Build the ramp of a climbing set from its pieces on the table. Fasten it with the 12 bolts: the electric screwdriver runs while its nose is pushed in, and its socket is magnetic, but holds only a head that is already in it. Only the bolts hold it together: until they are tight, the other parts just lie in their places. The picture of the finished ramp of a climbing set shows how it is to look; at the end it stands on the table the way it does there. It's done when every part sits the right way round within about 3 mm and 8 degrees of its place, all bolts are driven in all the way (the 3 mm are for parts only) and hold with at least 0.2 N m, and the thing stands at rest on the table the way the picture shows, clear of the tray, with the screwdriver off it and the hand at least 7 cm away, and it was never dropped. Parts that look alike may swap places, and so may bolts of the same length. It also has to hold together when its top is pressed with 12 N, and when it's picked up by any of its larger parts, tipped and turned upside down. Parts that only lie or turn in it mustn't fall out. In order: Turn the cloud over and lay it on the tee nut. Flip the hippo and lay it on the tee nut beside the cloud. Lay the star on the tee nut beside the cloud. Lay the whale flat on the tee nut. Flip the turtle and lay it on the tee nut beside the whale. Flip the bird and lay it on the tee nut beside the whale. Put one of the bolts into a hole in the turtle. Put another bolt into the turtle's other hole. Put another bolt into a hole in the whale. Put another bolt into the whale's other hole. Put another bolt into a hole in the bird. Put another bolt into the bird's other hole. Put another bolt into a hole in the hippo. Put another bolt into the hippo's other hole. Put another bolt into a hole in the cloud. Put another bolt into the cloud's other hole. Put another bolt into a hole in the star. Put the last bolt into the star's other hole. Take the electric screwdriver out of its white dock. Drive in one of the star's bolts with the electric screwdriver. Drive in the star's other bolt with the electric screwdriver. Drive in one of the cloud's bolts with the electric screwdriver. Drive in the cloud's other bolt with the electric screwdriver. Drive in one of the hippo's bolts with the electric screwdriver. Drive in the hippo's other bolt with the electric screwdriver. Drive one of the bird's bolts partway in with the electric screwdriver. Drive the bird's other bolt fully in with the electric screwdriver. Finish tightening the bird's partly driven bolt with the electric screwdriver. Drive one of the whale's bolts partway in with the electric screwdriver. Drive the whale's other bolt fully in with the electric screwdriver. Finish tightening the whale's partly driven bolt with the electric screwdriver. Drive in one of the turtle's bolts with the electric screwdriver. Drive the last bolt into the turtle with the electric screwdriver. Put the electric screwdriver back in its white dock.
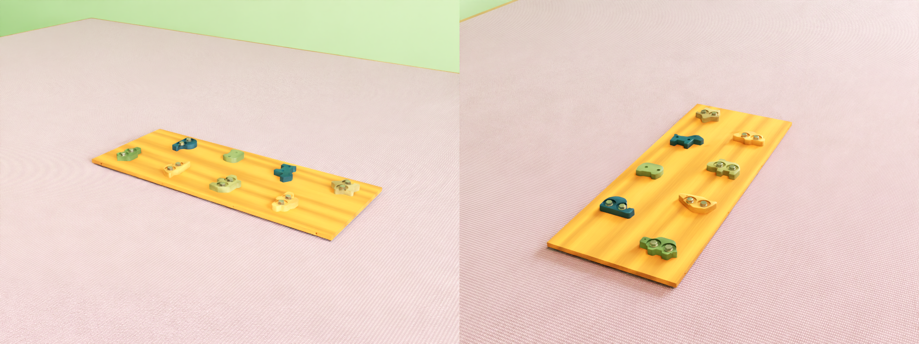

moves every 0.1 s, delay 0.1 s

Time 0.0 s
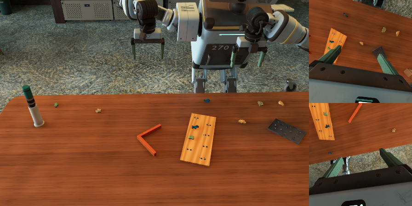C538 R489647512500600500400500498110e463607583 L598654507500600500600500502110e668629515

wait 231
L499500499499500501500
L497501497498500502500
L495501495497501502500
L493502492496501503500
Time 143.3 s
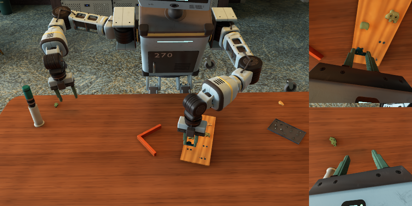C538 R385708518511599500597489522066e377631591 L534715446500600500596500472032e596649491

R455508515500498507500
R463512512500499506500
R475517509500499504500
R486517504
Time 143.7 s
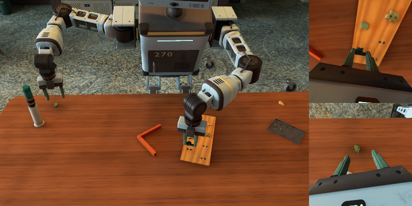C538 R367713524502600500597498524066e378629595 L534715446500600500596500472032e596649491

R495515502500500501500
R500510501
R501504500
hold
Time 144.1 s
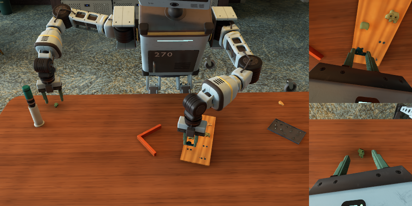C538 R365718525500600500597499524066e378630593 L534715446500600500596500472032e596649491

hold
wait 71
R500501500500500500466
R500505500500501501500 L500503500
R501509500e499505498 L500508500
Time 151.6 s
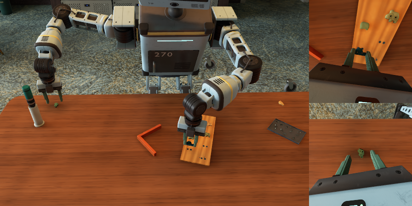C538 R365718525500600500597500524058e378630593 L534715446500600500596500472032e596649491

R502512500500502500500 L501513499
R501513500500503500500 L501514499500501500500
R500510500 L501512499
R500506500 L501508500
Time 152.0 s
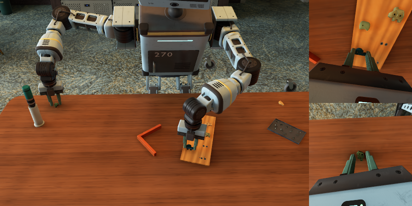C538 R366723525500600500598500521032e377631592 L535720446500600500596500471032e595651491

L500505500
L500504500
hold
hold
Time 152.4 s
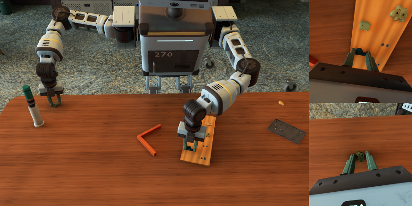C538 R365724525500600500598500521032e377632591 L535722445500600500596500471032e595653492

R500502500
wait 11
R500501500500500500482 L500501499500500500514
L500501499500500500509
R500500500
hold
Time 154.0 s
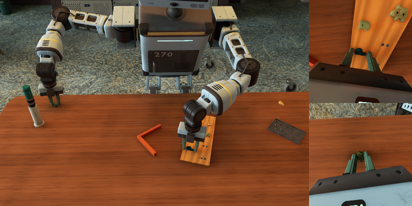C538 R365724525500600500598500521019e377632591 L535722445500600500596500471041e595653492

hold
R500500500500500500493
R500500500500500500504 L500499500
L500496500
L500490500
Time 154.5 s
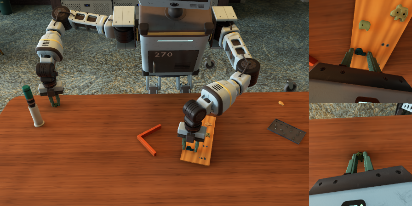C538 R366724525500600500598500521019e377632591 L535722445500600500596500471041e595653492

L499482500
L499477501
L500478500
L500485500
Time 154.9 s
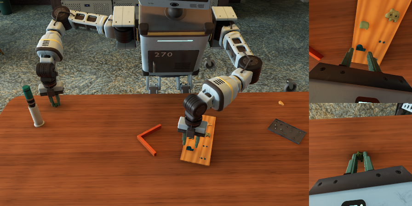C538 R366724525500600500598500521019e377632591 L535715445500600500596500471041e596649491

L500492500
hold
hold
hold
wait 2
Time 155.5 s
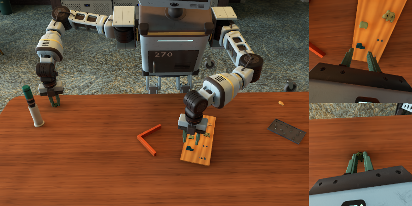C538 R365724525500600500598500521019e377632591 L535711445500600500596500471041e596647491

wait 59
R500497500 L500499501500498501514
R500493500 L500498502500495503500
R503487499500499499500 L500496504500490507500
R508480498500496498500 L501493506501484511500
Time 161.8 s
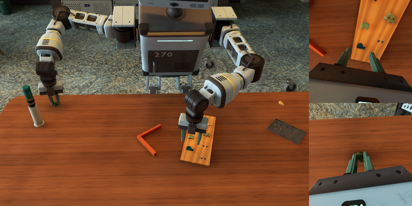C538 R366722525500600500598500521019e377631592 L534710446497600500597503476055e598647491

R517478495500492496500 L501491508502480514500
R529482490499487491500 L500490510504478515500
R539486486499482488500e498507495 L500490511505477516500
R546488484498479486500 L500489510506478516500
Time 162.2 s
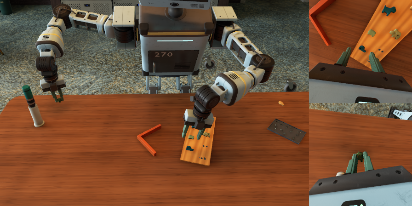C538 R375714521509600500593491536019e378630593 L535706450476597500597524507055e609649494

R550488484496478485500 L500489510508478516500
R550487484495479485500 L501488510509479516500e526506513
R550487484494479485500 L501488510510479516500
R550487484493479485500 L500488510511480516500
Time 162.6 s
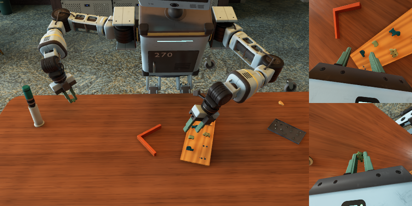C538 R396708514530595500573477564019e376633589 L535701454454589499581543541055e621653500

R549487484492480485500 L500488510512481517500
R549488484490480485500 L500488509514481517500
R549489484489480485500 L501488509515482516500
R548489484488481485500 L501488510516484516500
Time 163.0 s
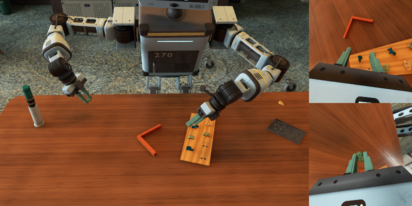C538 R415703508548588501547474584019e375636581 L535697458436577499556548567055e631657506

R548489484488482484500 L501487510516485517500
R549488484487483484500 L501487510517485517500
R549486484485484485500 L501487510519486516500
R548486484484485485500 L501488510519488516500e512508516
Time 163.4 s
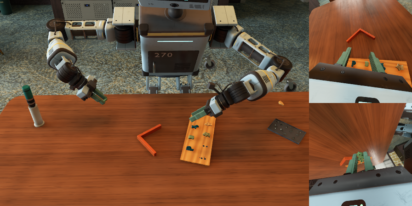C538 R439697500569573501513486598019e374640570 L536690463418557498523536590055e638662514

R548486485483485484500 L502487511520489517500
R548487485483486484500 L502487510521490517500
R547487484482488485500 L501487510521492516500
R547486483481489485500e508508468 L501486510521493516500
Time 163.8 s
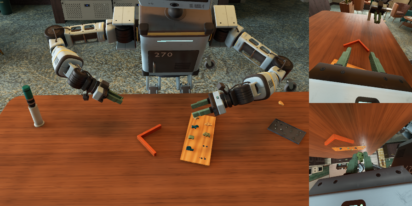C538 R461691493583556502490512599019e375643558 L536684467407536498501509600055e643666521

R546485484481490485500 L502486510522494517500
R546486484480491485500 L503486510522495517500
R546487485480492484500e513516467 L501489510521497516500
R547486486479493484500 L496488508518498514500
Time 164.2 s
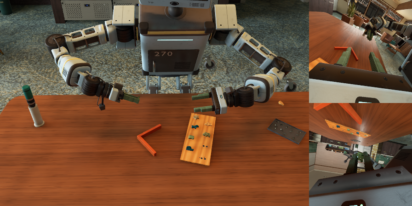C538 R481685485593536501482543588019e379648543 L537678472401513498495475597055e645671527

R547486485478494485500 L489491506514499510500
R546485482478495485500 L481494503508500506500
R546486482479497485500 L478499501
R544488485481498486500 L482500500501500501500
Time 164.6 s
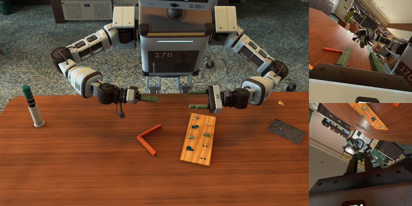C538 R499680479598518502486570570019e388658529 L533675474400501498498458591055e644677528

R542490489484499488500e529527477 L489499499e495498493
R538494492489500492500 L495500500
R531497496494500496500 L499500500
R522500499
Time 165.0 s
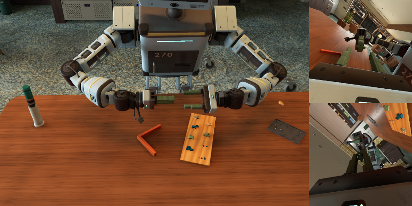C538 R519675473600500502499586551019e400670518 L527675474400500498498457590055e641677525

R511501500
R504500500
hold
hold
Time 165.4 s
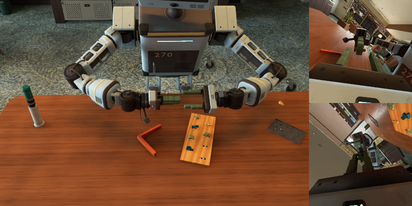C538 R524675473600500502499587550019e405672515 L527675474400500498498457590055e641677525

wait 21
L499500500500500500490
L497500500
L494500499500500499500
L491500499
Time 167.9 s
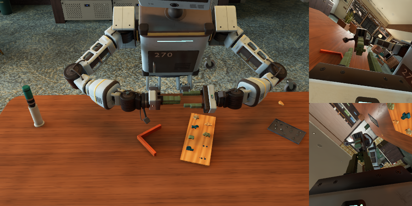C538 R524675473600500502499587550019e405672515 L526675474400500498498457590045e641677525

L489500499499500498500
L492500499
L496499499
L498500500
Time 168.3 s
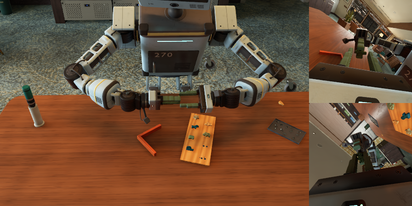C538 R524675473600500502499587550019e405672515 L523675473400502498497458591045e639676522

hold
hold
L500500500500499500484
hold
hold
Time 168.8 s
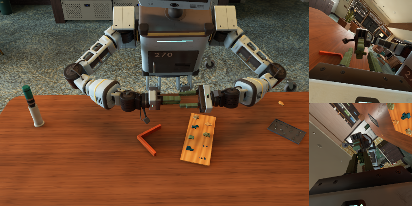C538 R524675473600500502499587550019e405672515 L522675473400502498497458591045e639676522

hold
hold
L500501500500500500492
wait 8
R500500501500500500517
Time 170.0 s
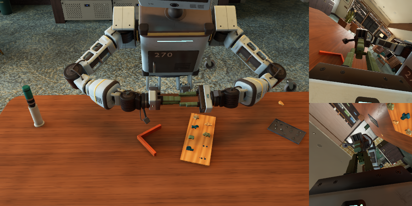C538 R524675473600500502499587550019e404672515 L522675473400502497497458591034e639676522

hold
R500500500
hold
hold
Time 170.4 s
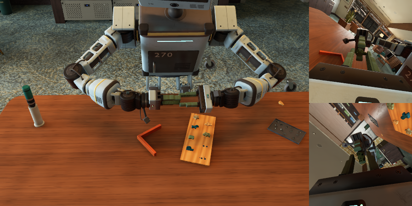C538 R524675473600500502499587550036e404672515 L522675473400502497496458591034e639676522

R499501499 L502500500
R496501499 L504500499
R489500500 L510501498501500498500
R482500500 L514503497502500496500
R477500502504500503500 L515508493505500491500
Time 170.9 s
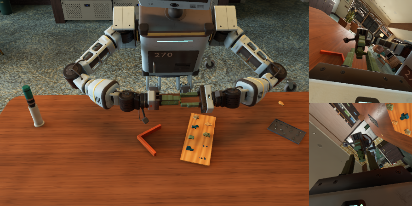C538 R521675473600500502499587550036e403671516 L525675473400503497496457590034e640675522

R475500504508501507500 L514514487508499485500
R478499507512501512500 L512517481511498479500
R483500511517502516500e483456502 L509519479512497476500
R486499513519503518500 L509520477512496475500
